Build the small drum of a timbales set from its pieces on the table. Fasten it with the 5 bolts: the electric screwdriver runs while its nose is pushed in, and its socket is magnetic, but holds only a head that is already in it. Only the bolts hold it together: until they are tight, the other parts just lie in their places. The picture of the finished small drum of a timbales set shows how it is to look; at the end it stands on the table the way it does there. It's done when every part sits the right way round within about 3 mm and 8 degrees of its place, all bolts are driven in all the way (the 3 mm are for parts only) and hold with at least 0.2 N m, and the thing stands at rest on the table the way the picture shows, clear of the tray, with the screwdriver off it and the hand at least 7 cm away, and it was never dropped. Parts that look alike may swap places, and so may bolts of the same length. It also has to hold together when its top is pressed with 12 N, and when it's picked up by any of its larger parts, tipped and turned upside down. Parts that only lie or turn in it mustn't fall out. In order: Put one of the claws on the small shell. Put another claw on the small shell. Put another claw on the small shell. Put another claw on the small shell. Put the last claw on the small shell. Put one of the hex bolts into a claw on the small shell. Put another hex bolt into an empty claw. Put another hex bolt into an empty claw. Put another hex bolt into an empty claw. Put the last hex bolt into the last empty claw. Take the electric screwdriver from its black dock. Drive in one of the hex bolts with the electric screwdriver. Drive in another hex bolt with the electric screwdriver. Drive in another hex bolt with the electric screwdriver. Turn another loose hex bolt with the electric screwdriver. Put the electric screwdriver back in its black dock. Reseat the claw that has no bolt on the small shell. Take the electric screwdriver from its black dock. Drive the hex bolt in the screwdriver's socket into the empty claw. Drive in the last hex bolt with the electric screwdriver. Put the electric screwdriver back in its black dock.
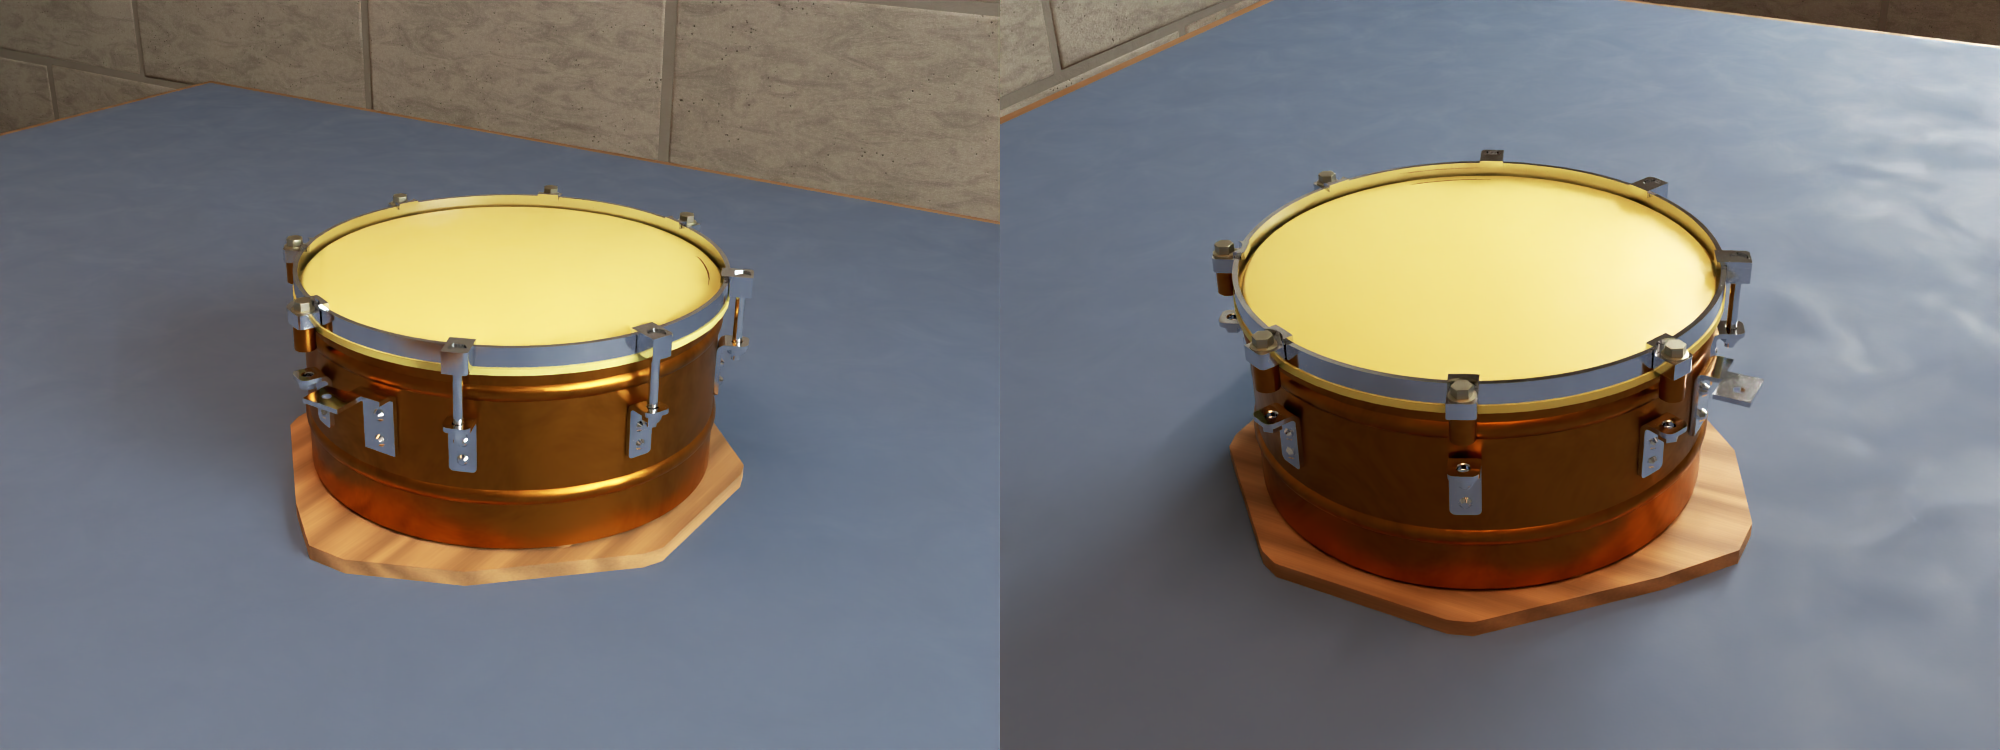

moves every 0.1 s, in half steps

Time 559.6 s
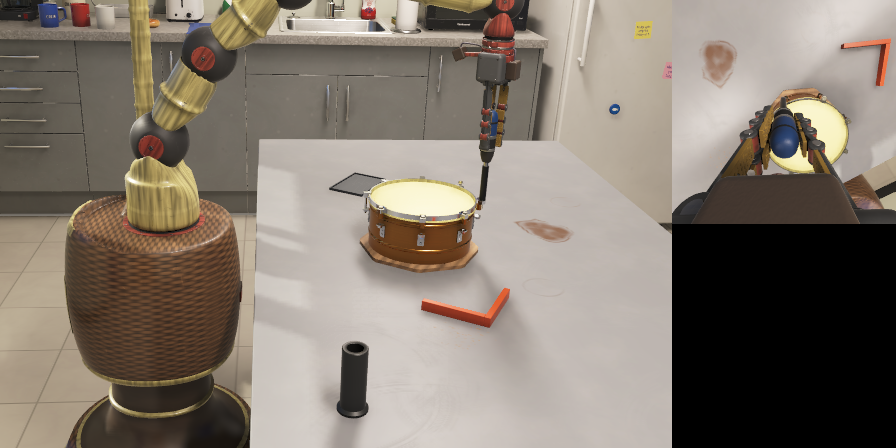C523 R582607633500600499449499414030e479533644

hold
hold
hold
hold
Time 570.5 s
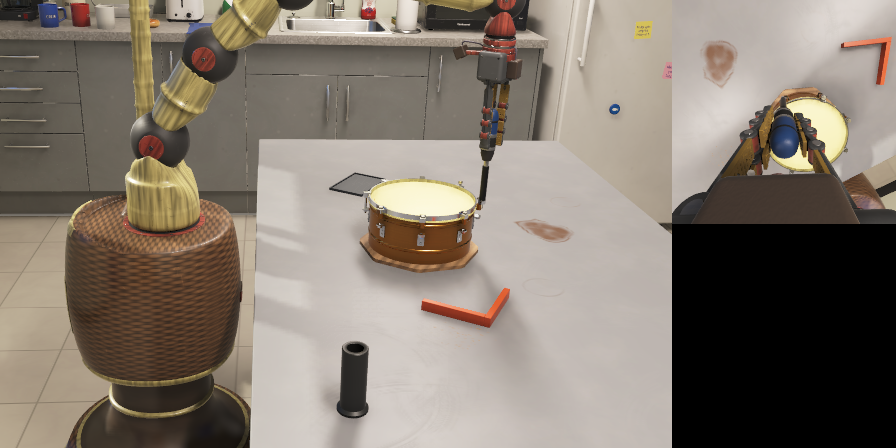C523 R582606632500600500448500414030e479533643

hold
hold
hold
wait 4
R498496499
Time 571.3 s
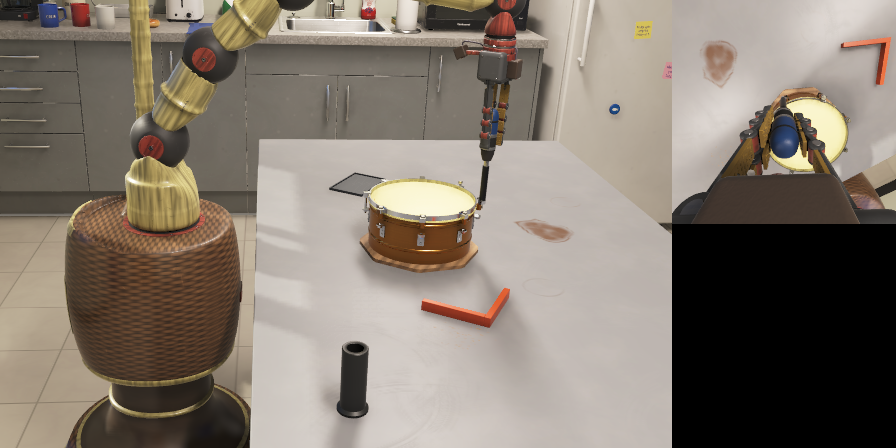C523 R583606633500600500449500414030e479533643

hold
hold
hold
hold
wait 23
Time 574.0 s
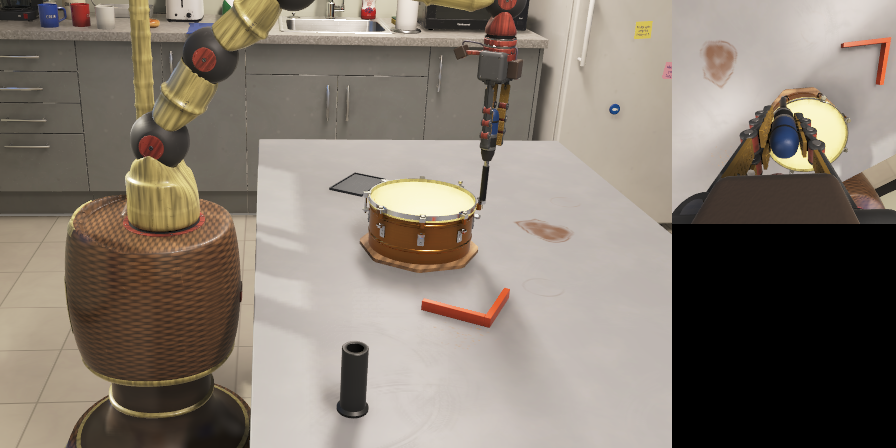C523 R583606633500600500449500414030e479533643

R497494501
R497492501
R497490501
R498488499
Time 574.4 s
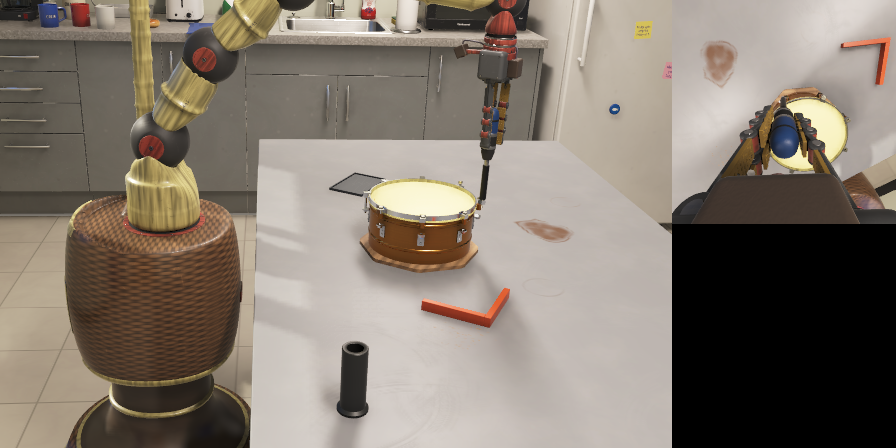C523 R583605633500600500449500414030e479533643

R498488499
R498490499
R497492501
R497492501
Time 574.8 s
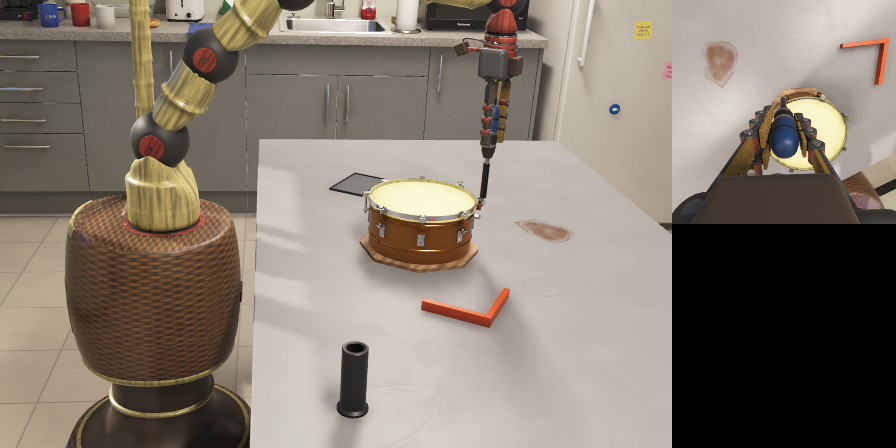C523 R583604633500600500449500414030e479533643

hold
hold
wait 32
R498492499
R498490499
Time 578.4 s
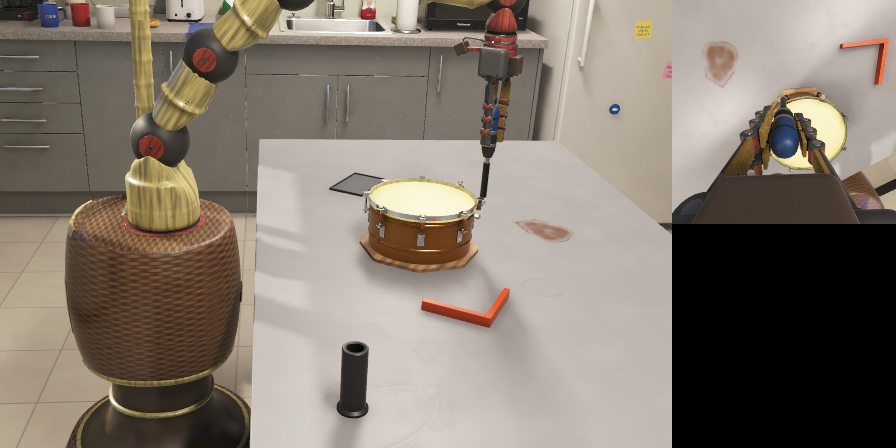C523 R583604633500600500449500414030e480533643

R497490501
R497490501
R497490501
R497490501
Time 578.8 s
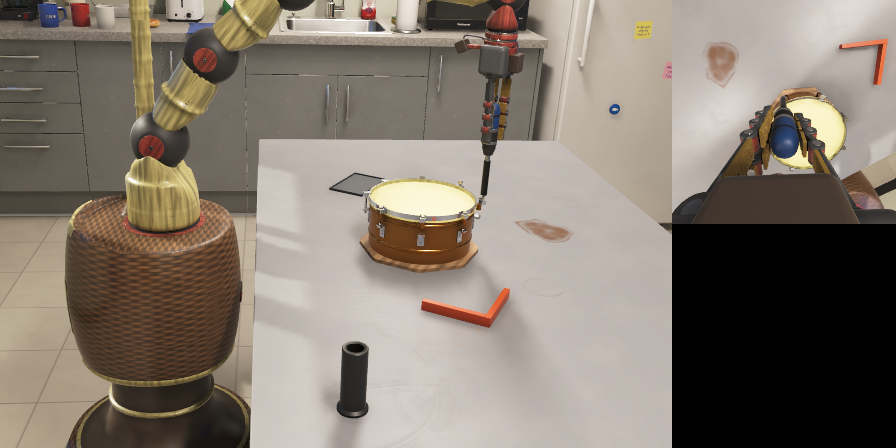C523 R583603633500600500449500414030e480533643

hold
hold
hold
hold
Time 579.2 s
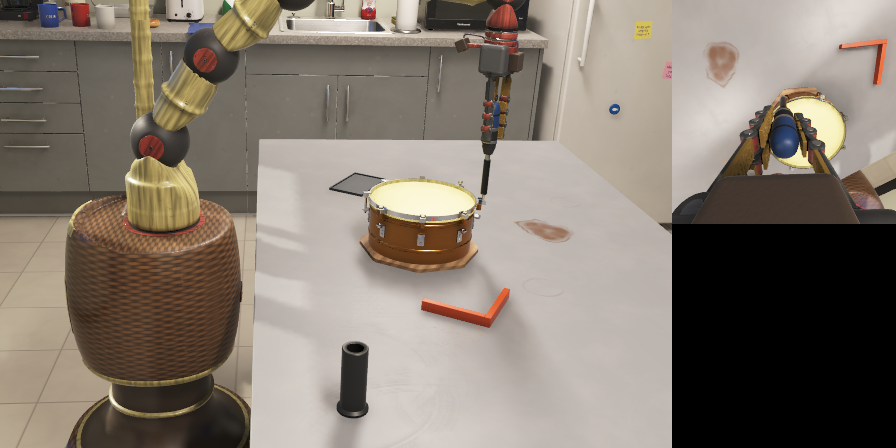C523 R583603633500600500449500414030e480533643

hold
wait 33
R496496498
hold
R495494497
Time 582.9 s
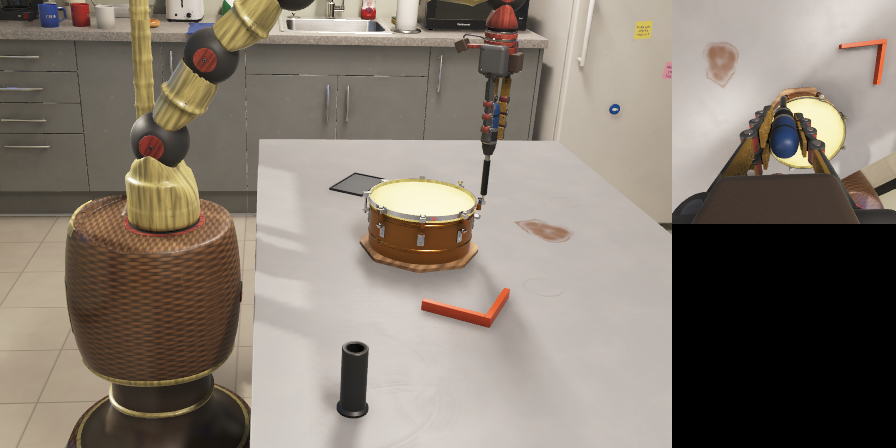C523 R583603632500600500449500414030e479533643

R495494497
R495494497
hold
R496496498
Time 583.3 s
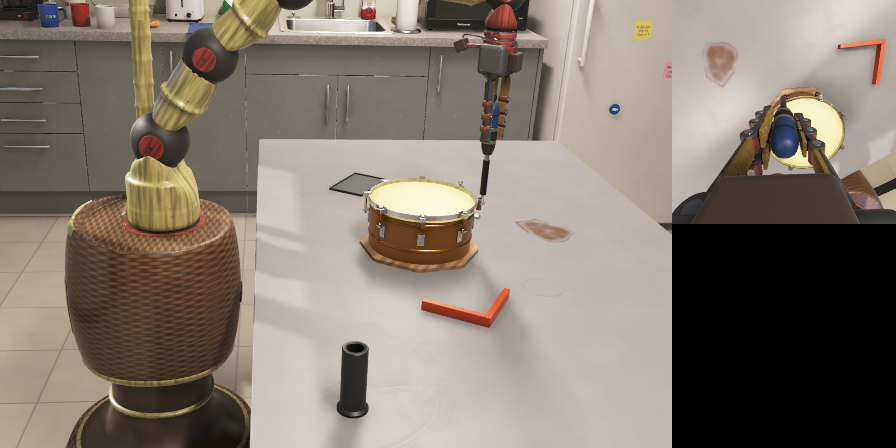C523 R582602632500600500449500414030e479532643

R495496497
R493494496
hold
hold
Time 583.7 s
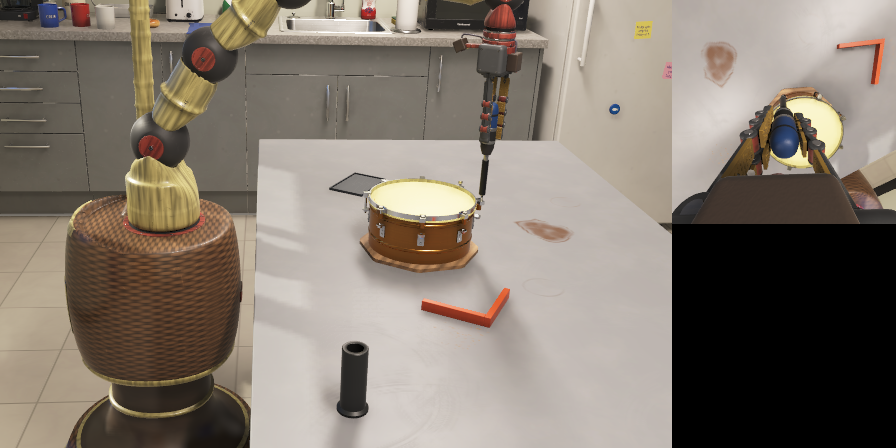C523 R582602631500600500448500414030e478532643

hold
hold
hold
hold
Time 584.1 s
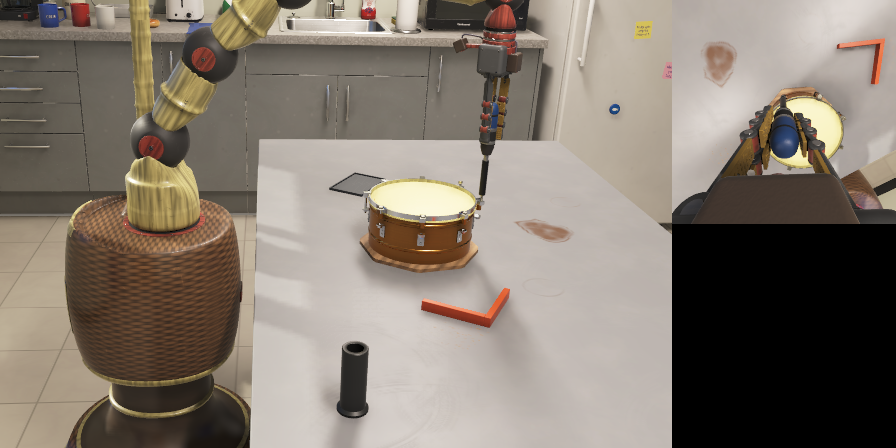C523 R582602631500600500449500414030e479532643

hold
hold
hold
hold
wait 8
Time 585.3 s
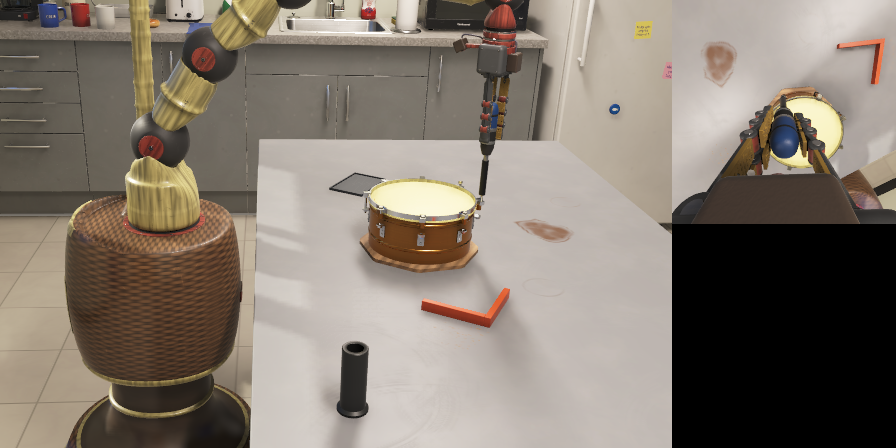C523 R582602631500600500449500414030e479532643

hold
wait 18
R498494499
hold
R497494501
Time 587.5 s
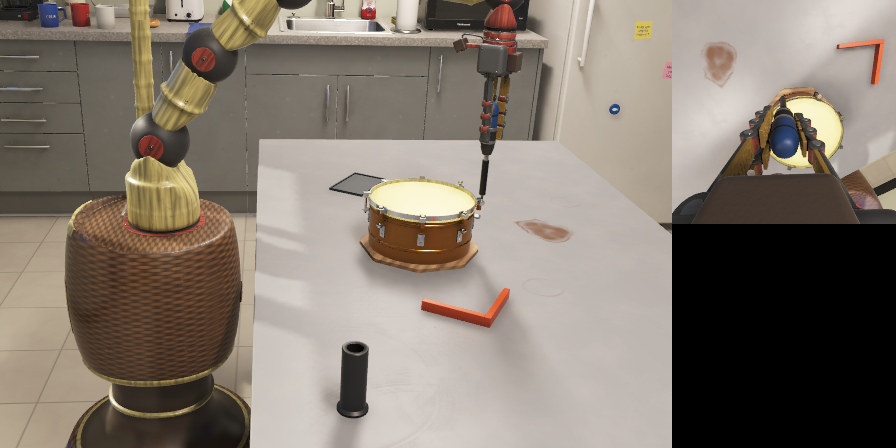C523 R582602631500600500449500414030e479532643

hold
hold
hold
hold
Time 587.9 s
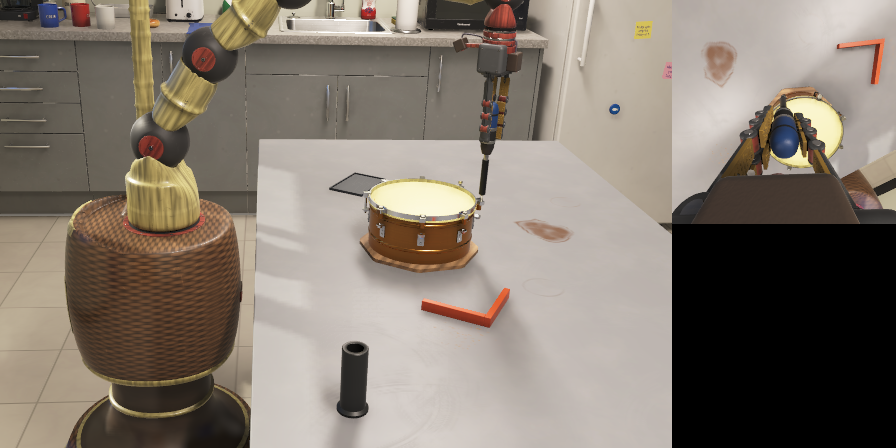C523 R582602631500600500449500414030e479532643

hold
hold
hold
hold
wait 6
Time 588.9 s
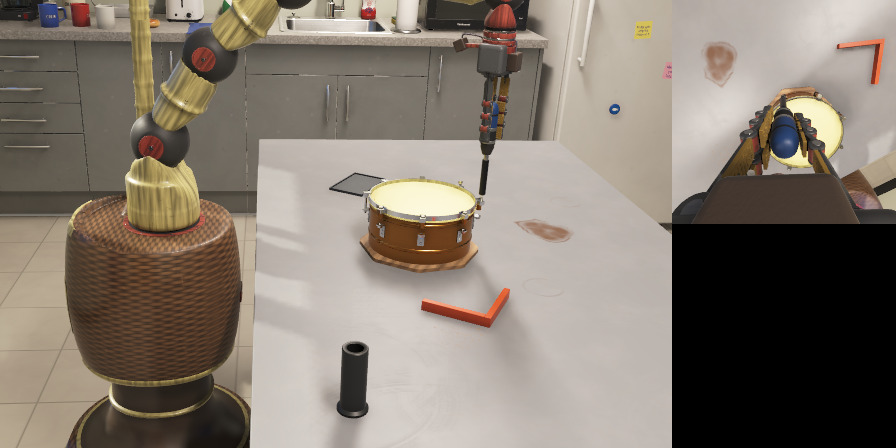C523 R582602631500600500449500414030e479532643

hold
hold
hold
hold
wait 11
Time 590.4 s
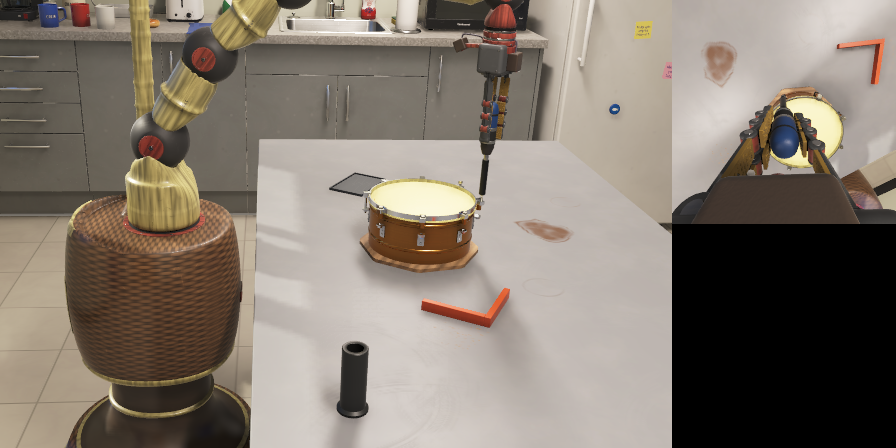C523 R582602631500600500449500414030e479532643

hold
hold
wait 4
R498494499
R500494500
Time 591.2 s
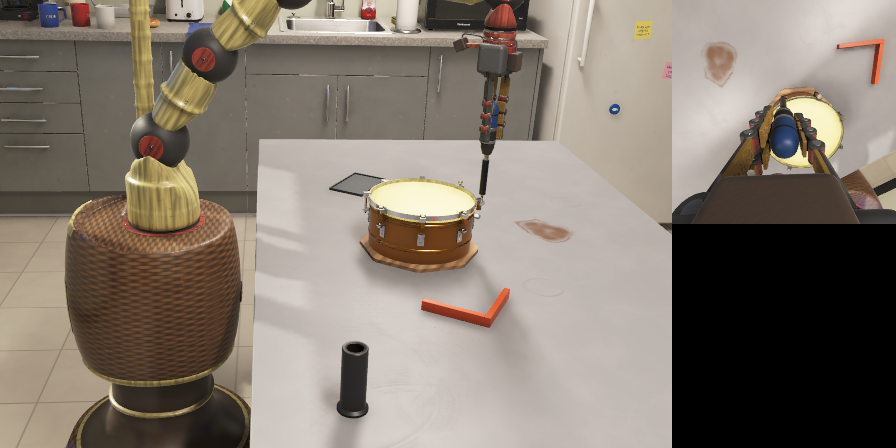C523 R582602631500600500449500414030e479532643

hold
hold
R497492501
R497490501
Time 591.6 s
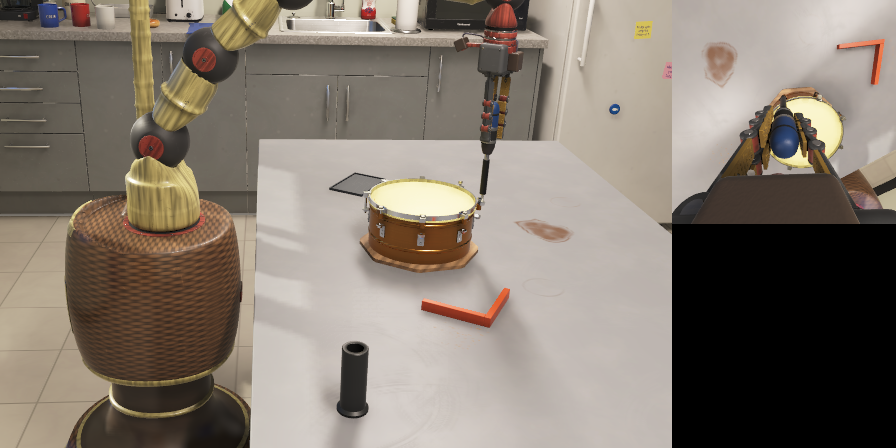C523 R582602631500600500449500414030e479532643

R497488501
R497490501
R497488501
R497488501
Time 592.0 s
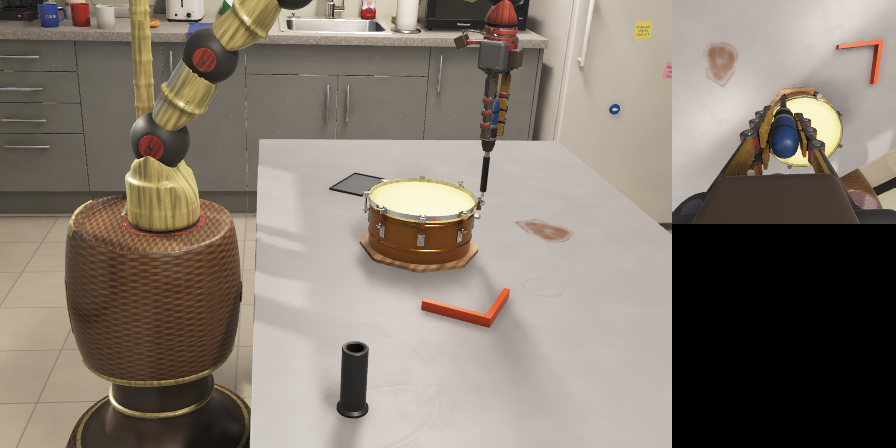C523 R582600631500600500449500414030e479532643

R497486501
hold
hold
hold
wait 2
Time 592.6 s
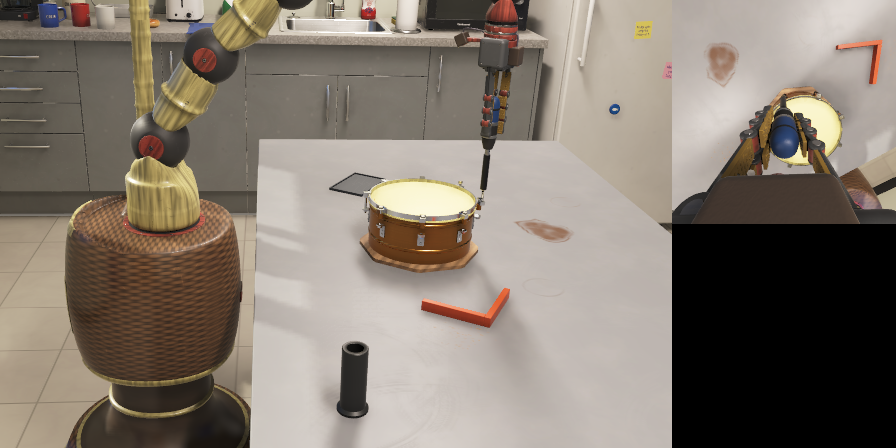C523 R582599631500600500449500414030e479532643

hold
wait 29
R494482495
R491466487
R478462460
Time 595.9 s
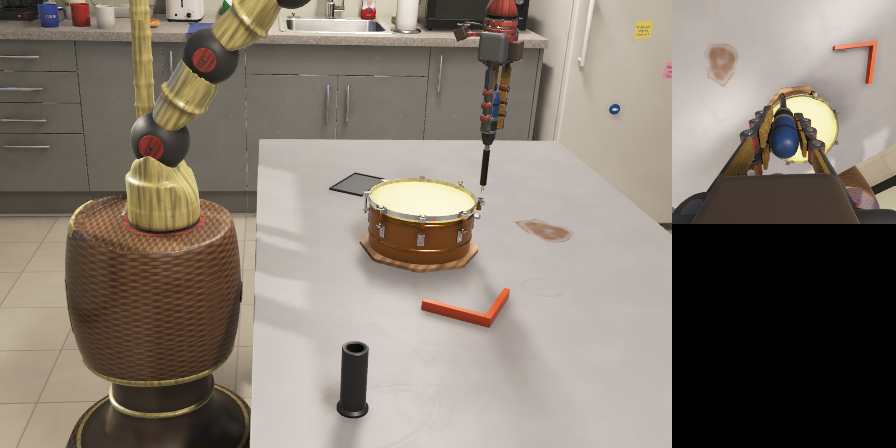C523 R581596629500600500449500414030e478532642

R463468430
R451474410
R447478406
R447484404
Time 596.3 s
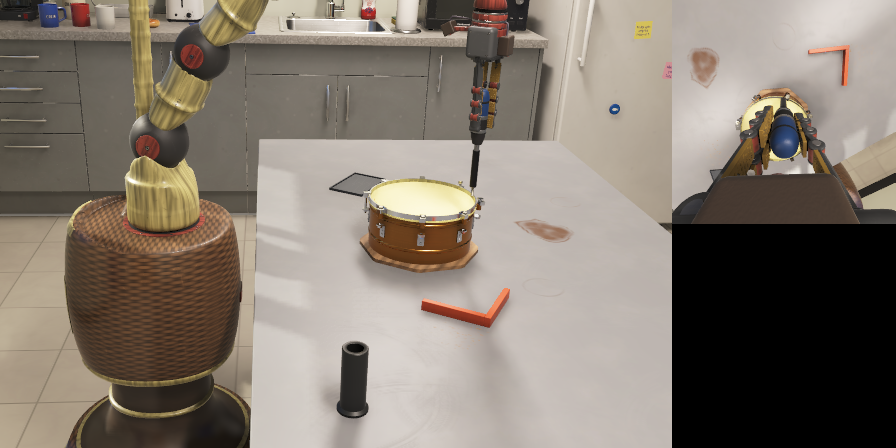C523 R571591610500600500449500414030e471527636

R452490404
R453492402
R453490402
R452488404
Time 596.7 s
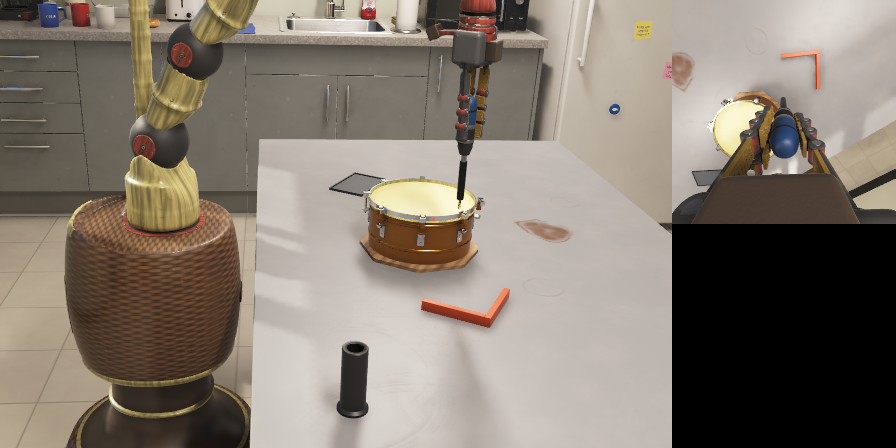C523 R561590588500600500449500414030e466525628

R450490408
R451490410
R453488411
R451490410
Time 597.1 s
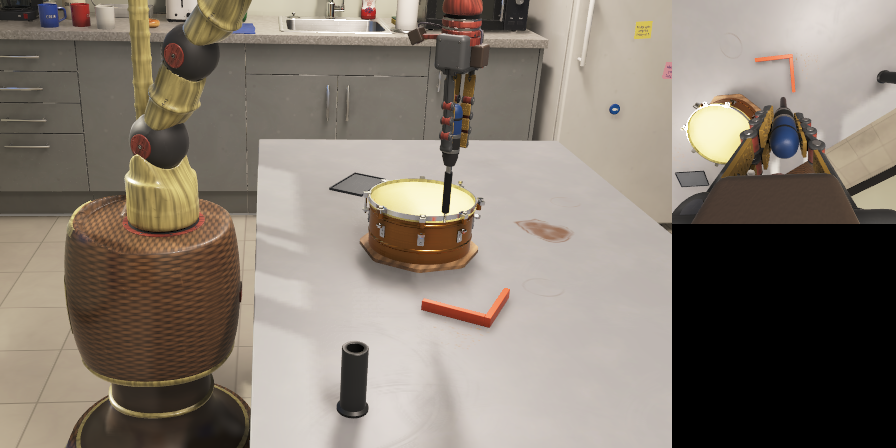C523 R551589568500600500449500414030e462525621

R448494411
R447496410
R446494408
R447496406
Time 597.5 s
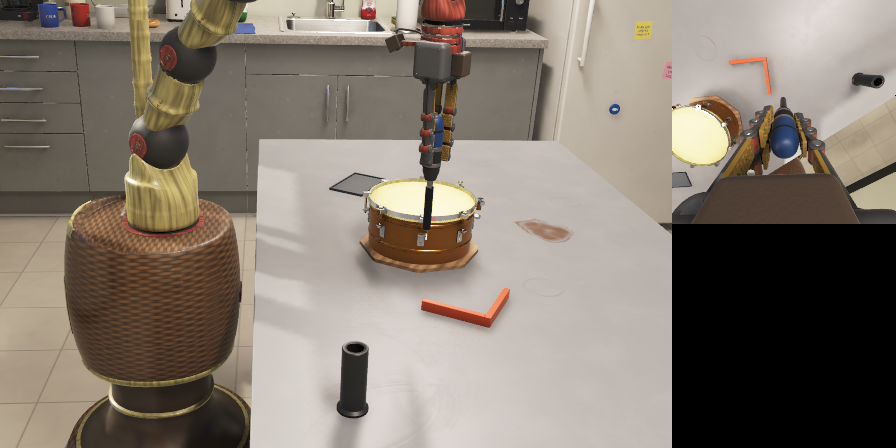C523 R540589547500600500449500414030e459526612

R449496405
R451500406
R452504409
R451506410
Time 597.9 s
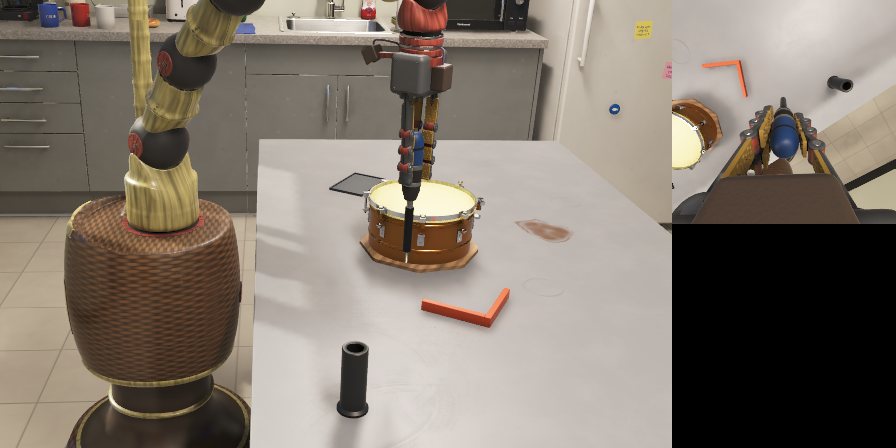C523 R530590527500600500449500414030e458531602

R450504408
R450506403
R451510402497498501500
R451514406
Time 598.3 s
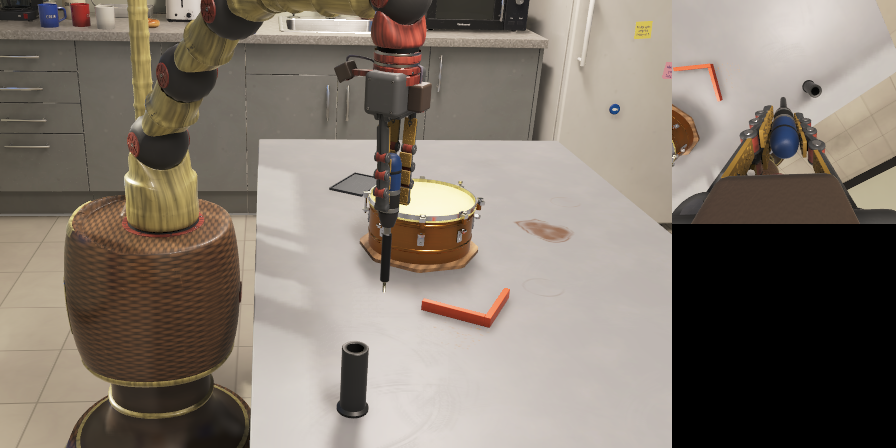C523 R520593505500600499449499414030e458539589

R449514414
R453514425
R458512436
R471512459
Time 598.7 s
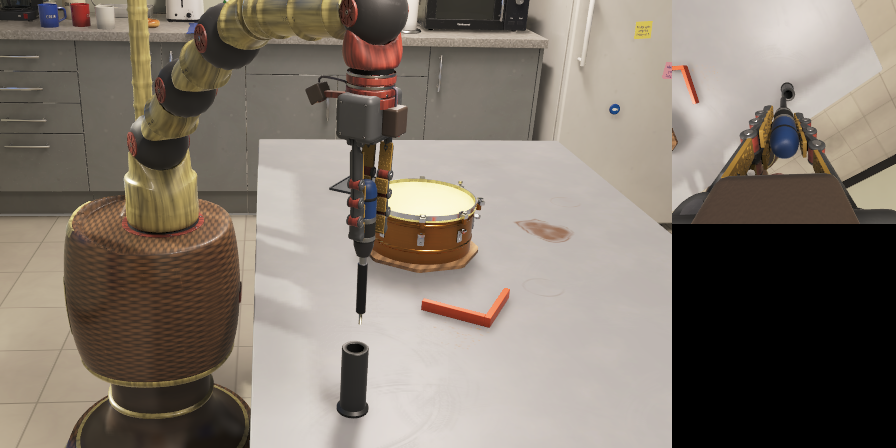C523 R511597489500600499449499414030e457549576

R482514478
R492508494
hold
hold
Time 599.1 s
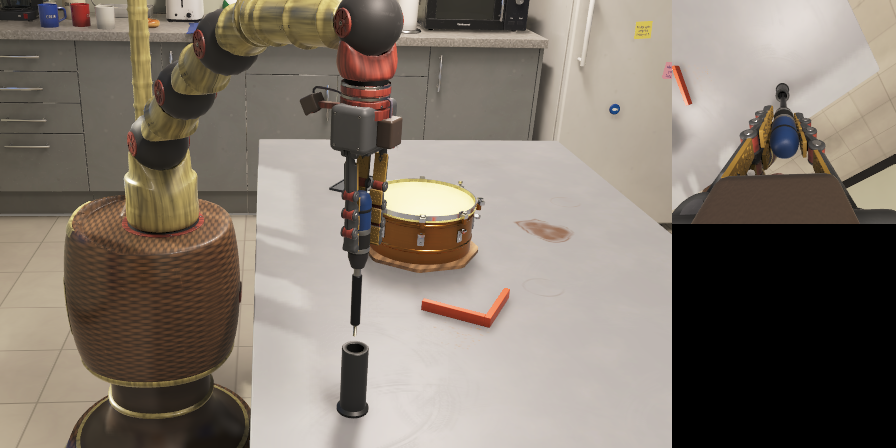C523 R510599487500600498450498414030e456551574

hold
hold
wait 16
R498502504
R497518505
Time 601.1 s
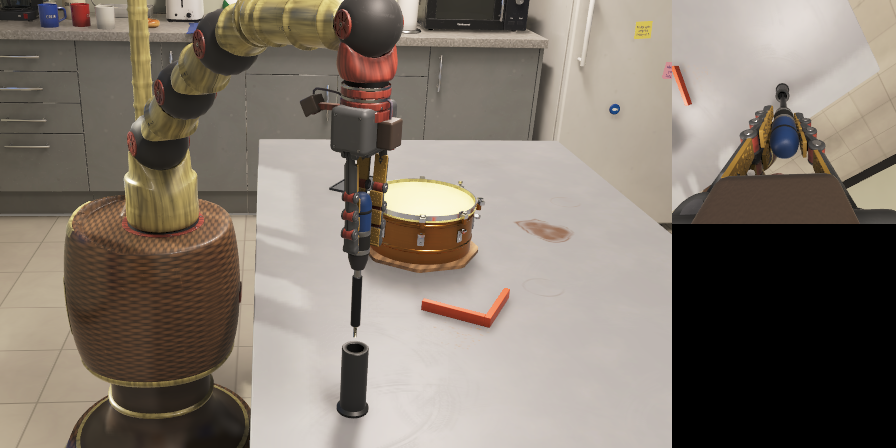C523 R510600487500600498449498414030e456551574

R497528505
R496530503
R496530503
R496534503
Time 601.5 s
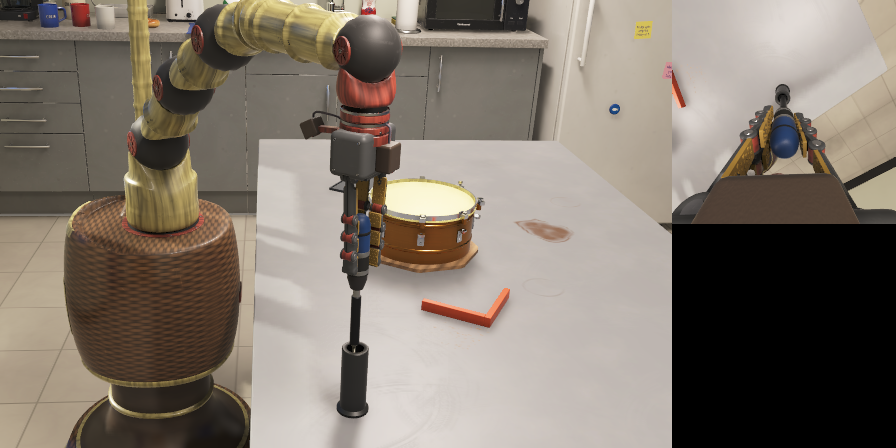C523 R510608487500600498449498414030e456550576

R496538503
R495542502
R495544502
R496542503
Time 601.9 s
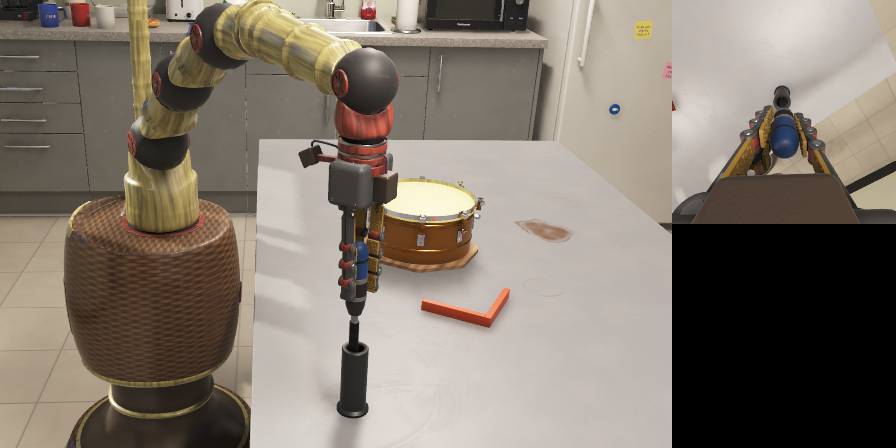C523 R510619486500600498449498414030e455549576

R498538504
R499528502
R499518502
R501510503
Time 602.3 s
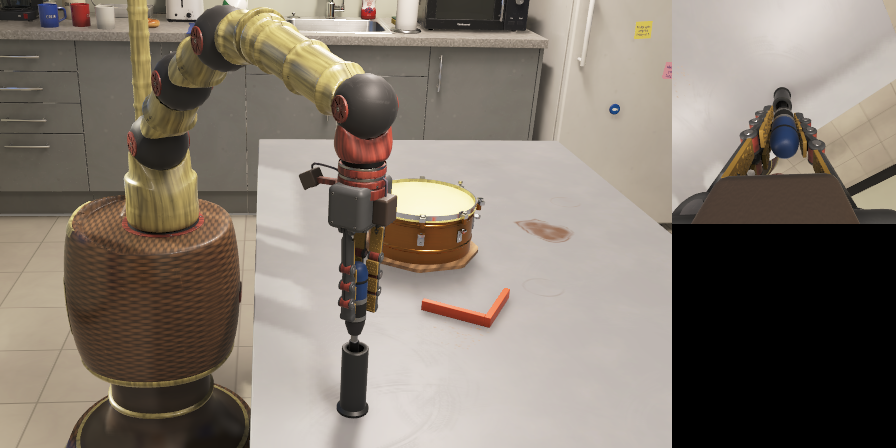C523 R510626486500600498449498414030e455550576

R501502503
hold
hold
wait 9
R498498504
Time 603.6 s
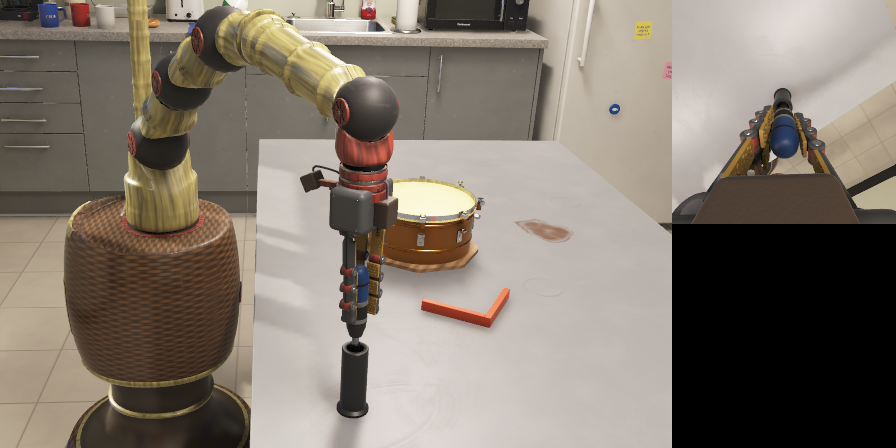C523 R511626486500600498449498414030e456550576

R498502504
R498504504
R499504502
R499504502
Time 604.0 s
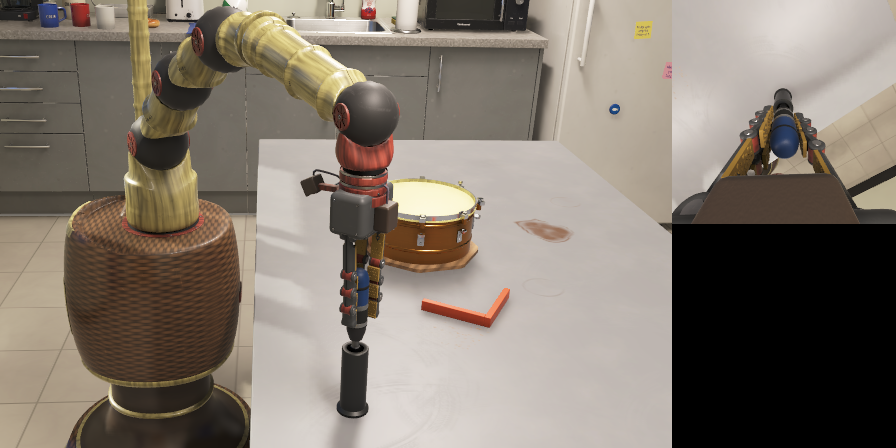C523 R511628487500600498449498414030e456551576

R498506504
R496506503
R496504503
R496504503
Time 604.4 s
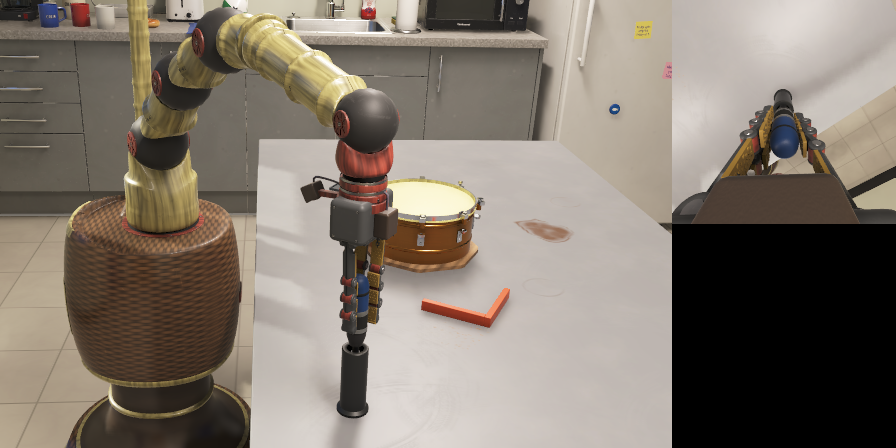C523 R511630487500600498449498414030e456551576

R496506503
R496494503
hold
R499496502
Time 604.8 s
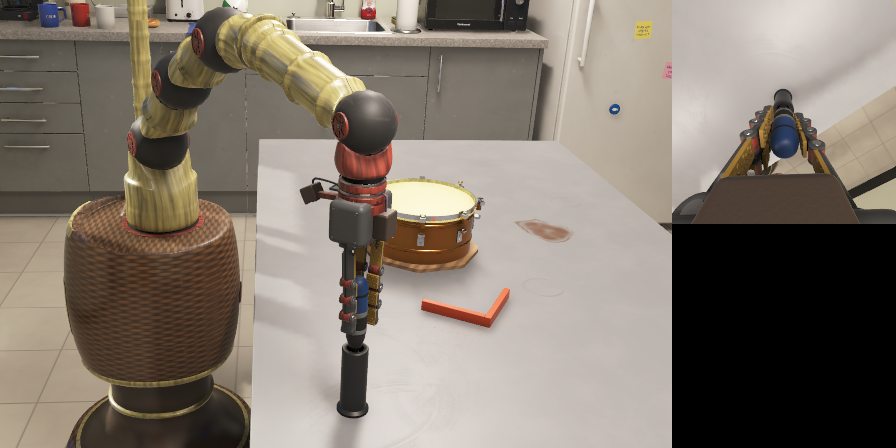C523 R511631487500600498449498414030e456551576

hold
hold
hold
hold
R498496504500500500520
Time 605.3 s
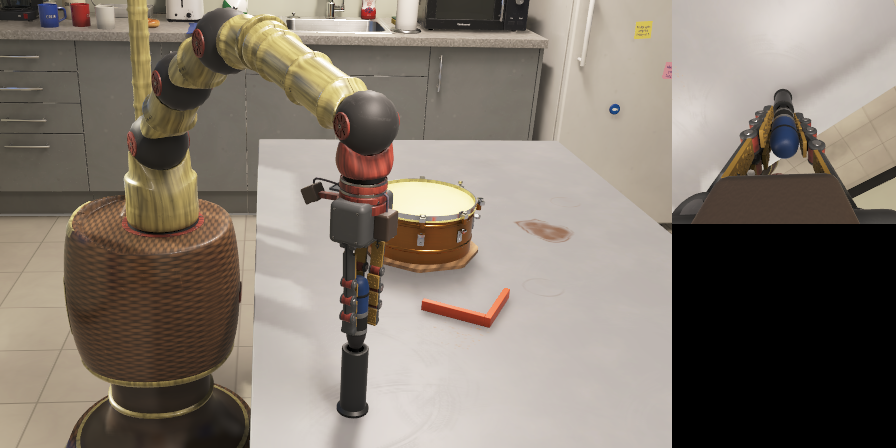C523 R511631487499600498449498414030e456551576

hold
hold
hold
hold
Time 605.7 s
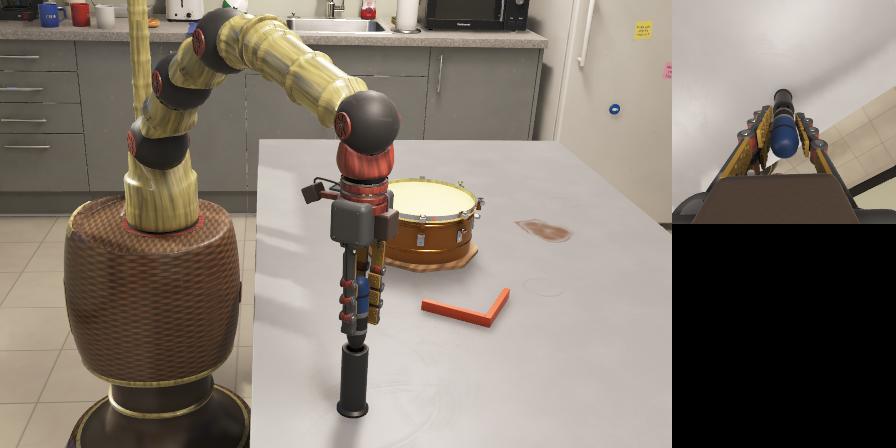C523 R511631487499600498449498414039e456551576

hold
hold
hold
R496492503498502499510
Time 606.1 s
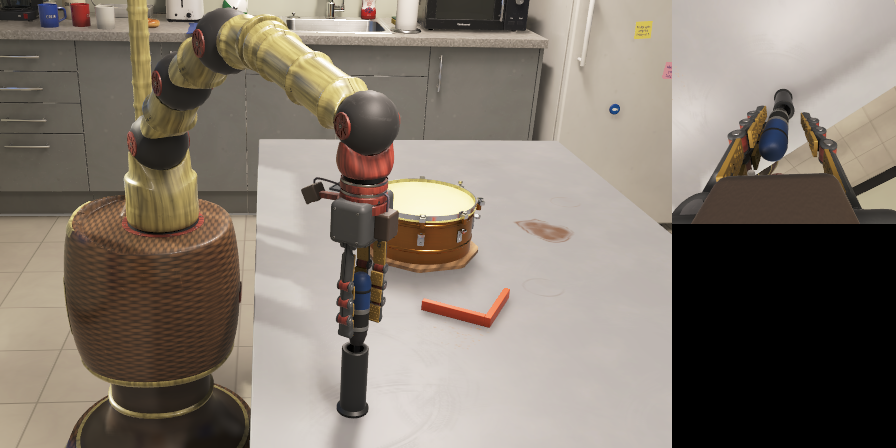C523 R511631487499600498449498414050e456551576

R498472504
R500448504500500500500
R500422504
R498412504
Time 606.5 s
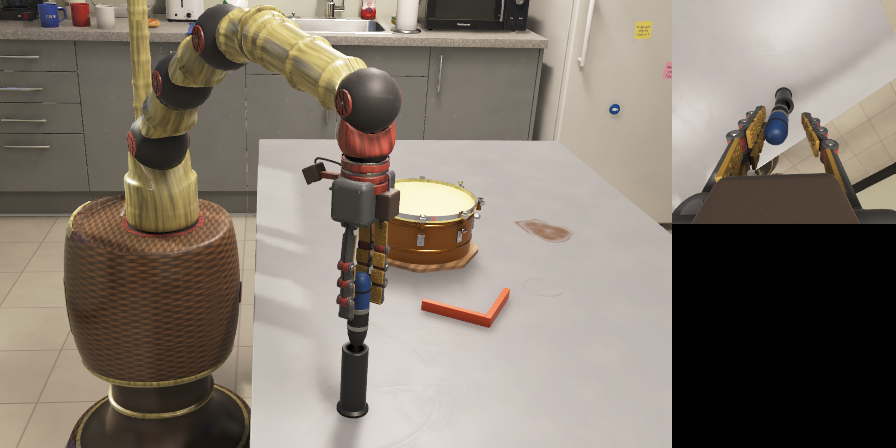C523 R511621487499600498449498414057e456550577

R496412503
R496424503
R499444502
R499462502
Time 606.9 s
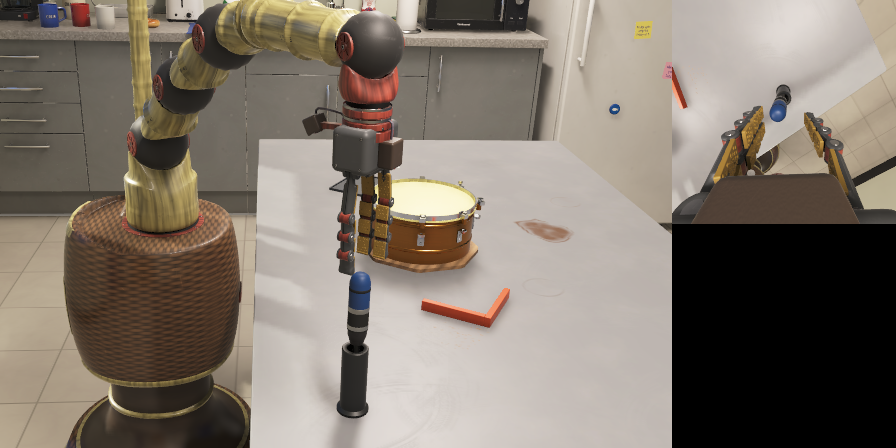C523 R511605487500600498449498414060e456550576

R498480504
hold
hold
R496498503
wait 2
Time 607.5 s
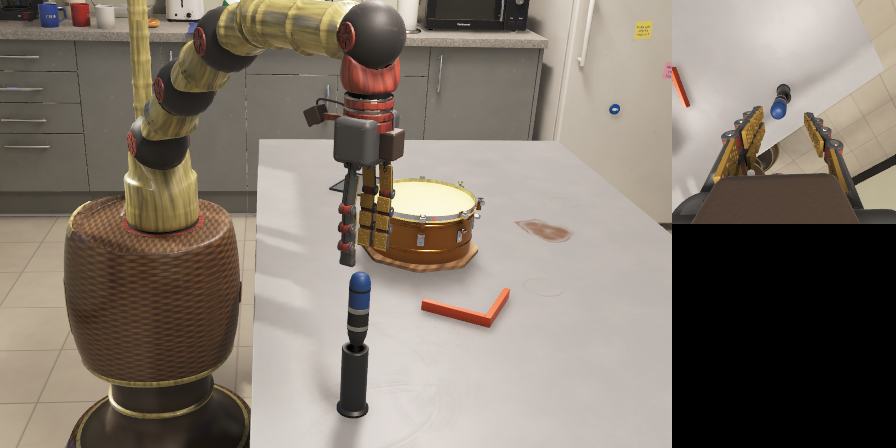C523 R511603487499600498449498414060e457551575

hold
hold
hold
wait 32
R499496506500502500463
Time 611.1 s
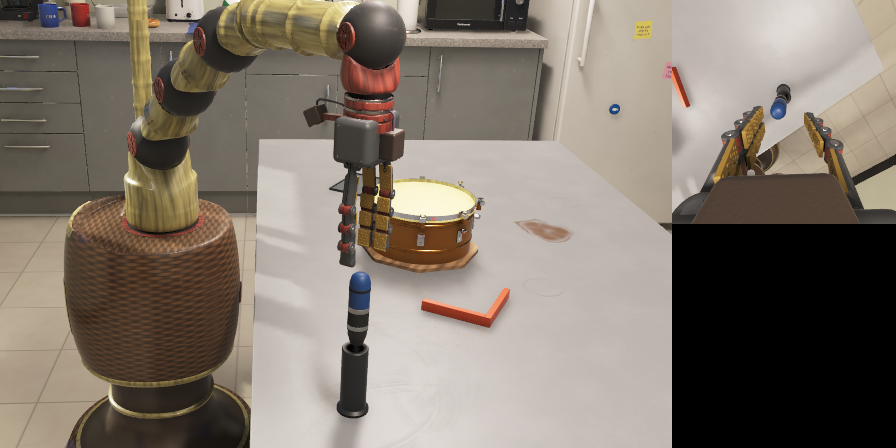C523 R511603487499600498449498414060e457551575

R504492518501510498500
R514488534499520497500
R526484556498530499500
R533486573498536499500
